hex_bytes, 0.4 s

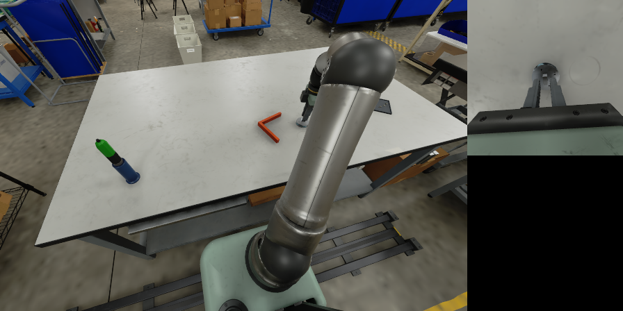R 315 502 599, 0 100 1, -11 1 -99, 17. Base. Camera 549, 0 80 60, 100 0 0

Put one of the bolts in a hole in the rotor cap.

80080870B800800800D8F800800800
